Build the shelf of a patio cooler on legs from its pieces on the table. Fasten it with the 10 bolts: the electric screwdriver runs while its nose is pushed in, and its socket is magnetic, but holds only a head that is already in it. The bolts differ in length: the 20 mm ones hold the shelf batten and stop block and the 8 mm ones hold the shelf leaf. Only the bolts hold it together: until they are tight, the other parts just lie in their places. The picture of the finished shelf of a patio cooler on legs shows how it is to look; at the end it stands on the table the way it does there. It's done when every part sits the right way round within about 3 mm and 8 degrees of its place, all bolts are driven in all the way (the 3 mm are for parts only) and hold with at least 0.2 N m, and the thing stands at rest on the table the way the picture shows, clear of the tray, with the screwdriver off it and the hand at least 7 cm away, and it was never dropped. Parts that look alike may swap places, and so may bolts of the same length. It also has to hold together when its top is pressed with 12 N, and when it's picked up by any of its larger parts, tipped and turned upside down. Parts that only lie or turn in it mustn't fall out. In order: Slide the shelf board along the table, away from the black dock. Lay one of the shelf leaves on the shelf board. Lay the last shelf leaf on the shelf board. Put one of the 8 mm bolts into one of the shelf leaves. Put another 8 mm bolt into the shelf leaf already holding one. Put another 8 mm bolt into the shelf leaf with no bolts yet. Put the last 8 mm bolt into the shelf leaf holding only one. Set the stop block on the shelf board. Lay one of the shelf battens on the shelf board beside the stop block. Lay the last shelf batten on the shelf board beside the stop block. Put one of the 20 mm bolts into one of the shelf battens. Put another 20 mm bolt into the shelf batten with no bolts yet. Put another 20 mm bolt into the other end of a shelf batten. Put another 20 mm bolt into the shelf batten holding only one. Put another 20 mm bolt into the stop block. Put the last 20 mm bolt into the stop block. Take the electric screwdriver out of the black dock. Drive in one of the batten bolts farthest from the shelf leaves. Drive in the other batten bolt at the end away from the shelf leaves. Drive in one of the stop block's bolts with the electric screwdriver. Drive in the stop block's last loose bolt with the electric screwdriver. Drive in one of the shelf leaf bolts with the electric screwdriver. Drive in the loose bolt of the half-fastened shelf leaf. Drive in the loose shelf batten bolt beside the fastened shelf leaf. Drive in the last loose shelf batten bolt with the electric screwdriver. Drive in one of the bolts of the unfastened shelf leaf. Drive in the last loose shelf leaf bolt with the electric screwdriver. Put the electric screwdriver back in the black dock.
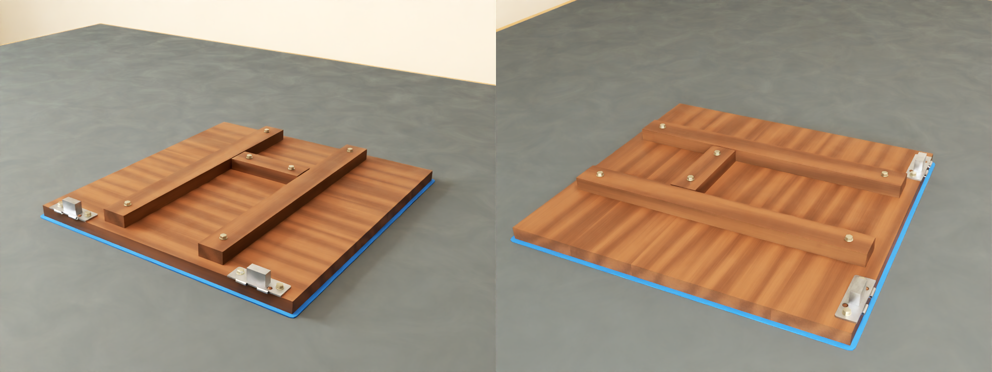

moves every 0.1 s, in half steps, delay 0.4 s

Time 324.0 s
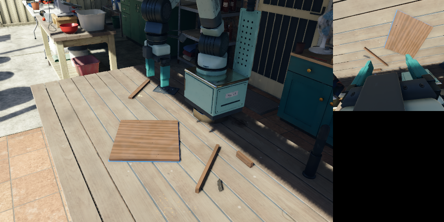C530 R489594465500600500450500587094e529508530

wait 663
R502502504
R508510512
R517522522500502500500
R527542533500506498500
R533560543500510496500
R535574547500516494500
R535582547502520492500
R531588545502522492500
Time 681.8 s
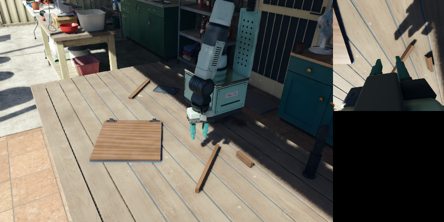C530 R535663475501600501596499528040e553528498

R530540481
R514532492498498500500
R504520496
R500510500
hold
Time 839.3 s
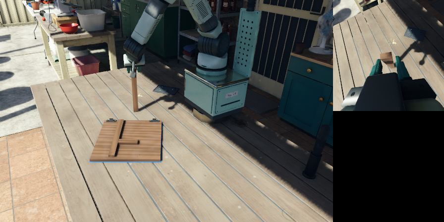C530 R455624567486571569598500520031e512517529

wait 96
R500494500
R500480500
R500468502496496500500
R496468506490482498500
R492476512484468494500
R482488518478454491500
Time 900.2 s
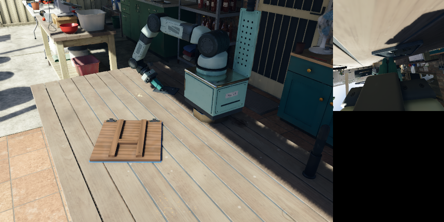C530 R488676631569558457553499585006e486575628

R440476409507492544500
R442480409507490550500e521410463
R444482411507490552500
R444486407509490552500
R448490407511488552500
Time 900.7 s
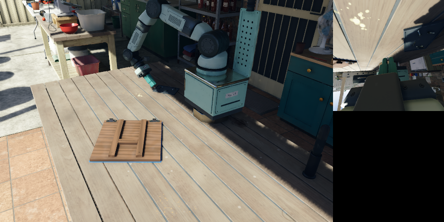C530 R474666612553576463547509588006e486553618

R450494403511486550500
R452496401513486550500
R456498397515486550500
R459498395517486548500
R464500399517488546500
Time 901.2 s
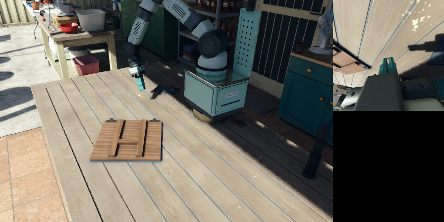C530 R462663591521594474532519593006e489538609

R468498399517488544500
R470498401517488542500
R470502401519488540500
R472510401519490536500e510524330
R476518401515492528500
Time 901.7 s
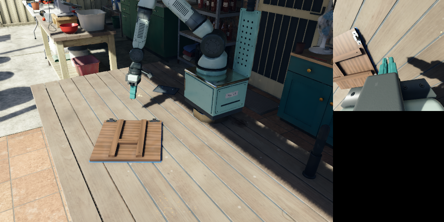C530 R450662561478597489511513598006e485527575

R480528418510496520500
R487536442506496512500
R493534470
R498530488
R500520494
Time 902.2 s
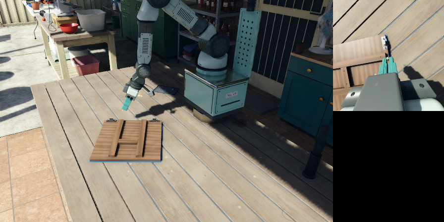C530 R443665538454589499501502600006e486532541

R502516500500500500500
R500510500
R500506500
hold
hold
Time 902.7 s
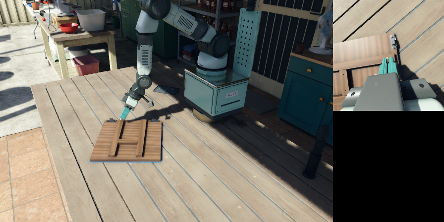C530 R442672532451587500500500600006e485540530

hold
R500500502
hold
hold
hold
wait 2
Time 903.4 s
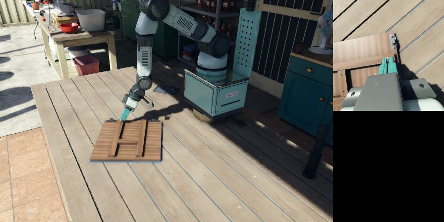C530 R442673532451587500500500600006e484542530

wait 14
R500502500
R500504500
hold
R500502498
hold
R500502500
R500502500
R500502500
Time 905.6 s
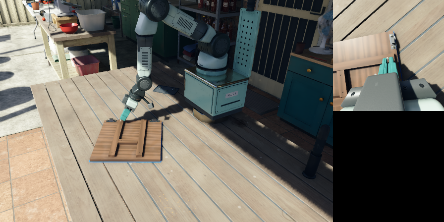C530 R442674532451587500500500600006e484542530

R500502498
R500504500
R500504498
R500504498
R500504500
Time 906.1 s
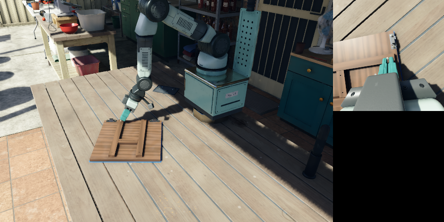C530 R442674532451587500500500600006e484543529

R500506500
R500506500
R500506500500500500515
R500504500500500500505
hold
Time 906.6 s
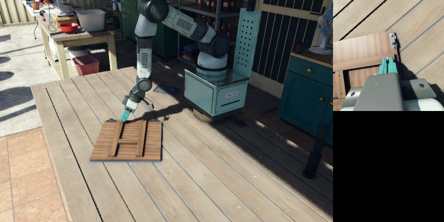C530 R442676532451587500500500600006e483544529

hold
hold
hold
hold
hold
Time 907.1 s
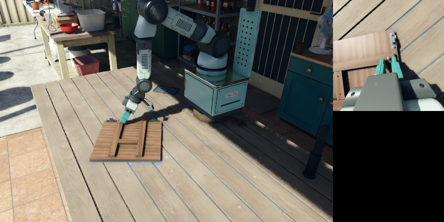C530 R442677532451587500500500600013e483545529

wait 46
R500498500
R500488500
R500472502500500500513
R502458514500500498500
R505450532502498496500
R509456562506498490500
R512472588512496484500
R517484606515492474500
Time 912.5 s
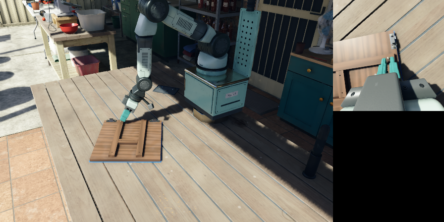C530 R442673532451587500500500600018e485540531

R521492614517490466500
R523496615519488462500
R525500611521486459500
R531500611521486457500
R535500611519486456500
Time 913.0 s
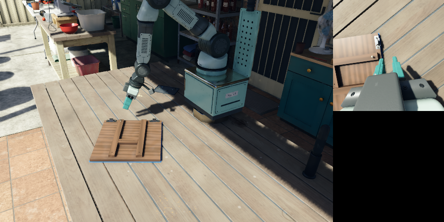C530 R446664553465594506495492600024e486530546

R537500607517488458500
R539500609517488456500
R545502607517486454500
R549504605515486454500
R548504601513488456500
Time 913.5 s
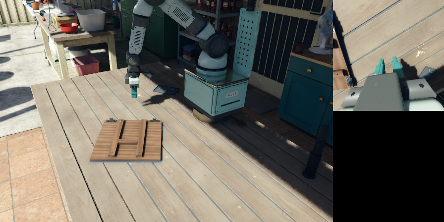C530 R454664582500598520477480595024e482532557

R552504603511488454500
R554506599511490454500
R556510599511490454500
R556512595509490458500
R558514593507492460500
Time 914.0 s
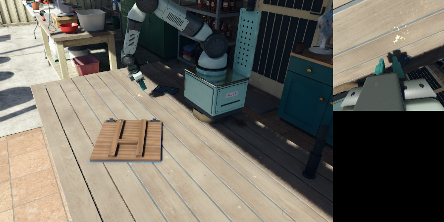C530 R466664610535587534458482589024e474543567

R558520587505494466500
R554530579503496476500
R539538557502496486500
R525542533502498492500
R510538514
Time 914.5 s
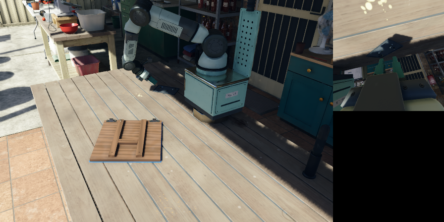C530 R481667635563564544446495584024e466560577

R502526504
R500516500
R500510500
hold
hold
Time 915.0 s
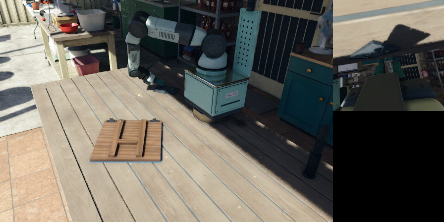C530 R489676646568557546444500583024e464571582

hold
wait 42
R500500500500500500489
hold
R498502498
R498504498
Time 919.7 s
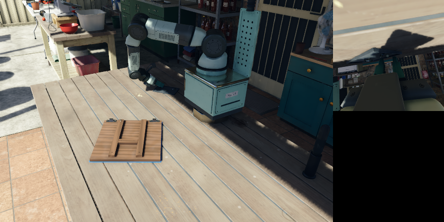C530 R489678646568557546444500583024e464573582

R500506500
R500506500
R500506500
R500506500
R500504500
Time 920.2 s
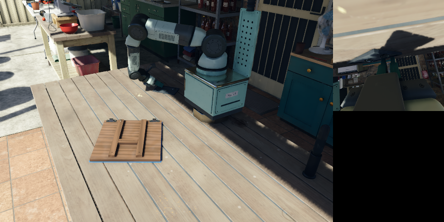C530 R489679645568557546444500583013e464574582

R500502500
R500502500500500500487
hold
hold
hold
hold
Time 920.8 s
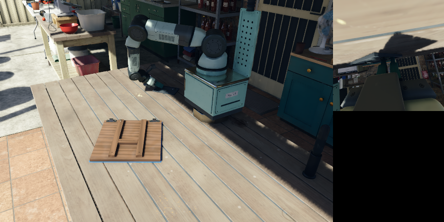C530 R489680645568557546444500583013e464575583

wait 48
R500490500
R500474498
R498458484496498502500
R493450464492498502500
R487454438484496502500
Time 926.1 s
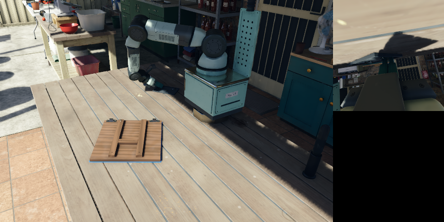C530 R489680645568557546444500583006e464574582

R484462414474494505500
R484472400464490509500
R481478390454486513500
R481484386448484515500
R479486382446482515500
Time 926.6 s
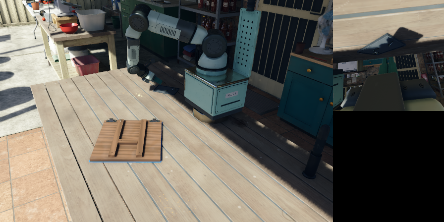C530 R487669633565564541441507581006e467558578

R479488386446480517500
R481490386446480521500
R481490386449478523500
R479492386449476525500
R481494386451476527500
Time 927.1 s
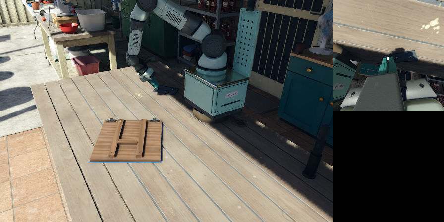C530 R482665607552583520429528565006e476541580

R481496382451476531500
R479500382453476533500
R477502383455476533500
R477504385459478533500
R475506385463480533500
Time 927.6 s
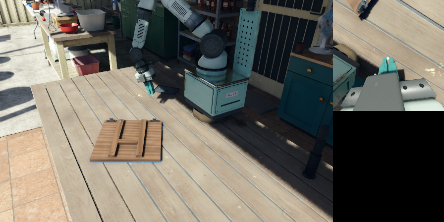C530 R477662577530595489411532533006e486531590

R477514395471484529500
R482524406478488521500
R486532430486494512500
R491536458492498506500
R498532482
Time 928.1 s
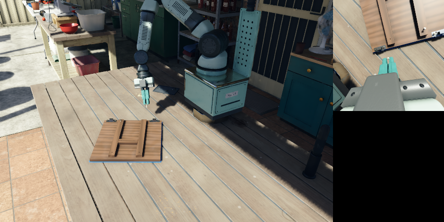C530 R470664545507590458400509503006e485539603

R500526494
R500518498500500502500
R500512500
R500508500
R500506500
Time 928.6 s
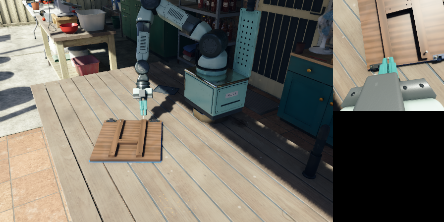C530 R468671534503587452400503500006e478548601

hold
hold
hold
hold
hold
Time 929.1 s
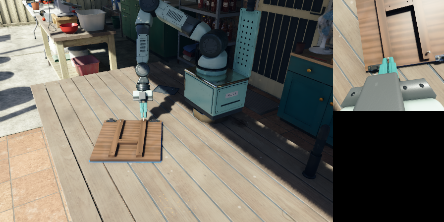C530 R468674534503588452400503500006e477551601

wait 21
R500502500
hold
R500502500
R500502502
hold
R500502500
hold
R502502500
R502502500
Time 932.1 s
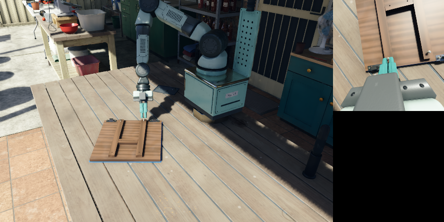C530 R468674534503588452400503500006e476551601

hold
R500500500
hold
hold
hold
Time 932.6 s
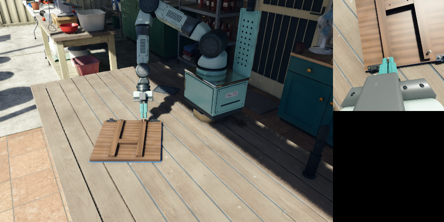C530 R469674534502587452400503500006e476552601

hold
hold
hold
hold
hold
R500498500
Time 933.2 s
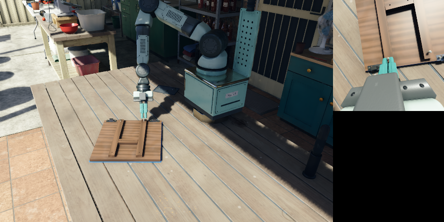C530 R469674534503588452400503500006e476551601

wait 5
R500502500
hold
R500502500
hold
R500502500
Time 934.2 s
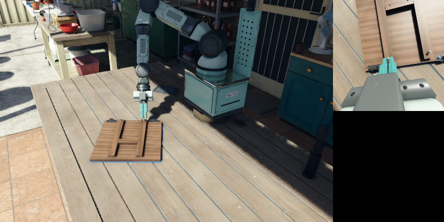C530 R469674534503588452400503500006e476551601

hold
R500504500
R500504498
hold
R500500500500500500514
R500500500500500500505
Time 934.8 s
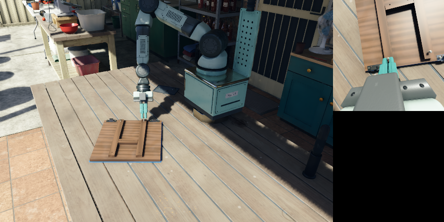C530 R468675534503588452400503500006e476552601

hold
hold
hold
hold
hold
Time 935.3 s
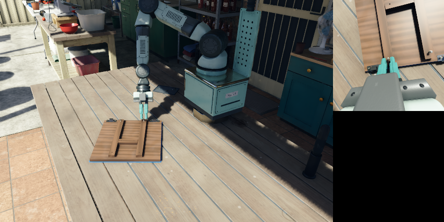C530 R469675534503588452400503500016e476552600

hold
hold
hold
hold
hold
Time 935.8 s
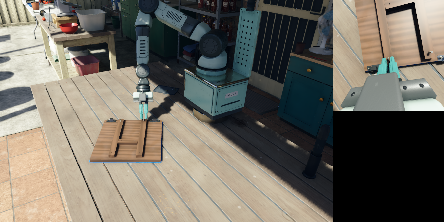C530 R468675534503588452400503500011e476552600

hold
hold
hold
hold
hold
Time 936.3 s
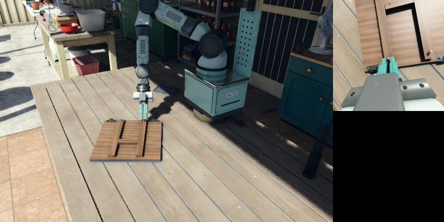C530 R468675534503588452400503500011e476552600

hold
hold
hold
hold
hold
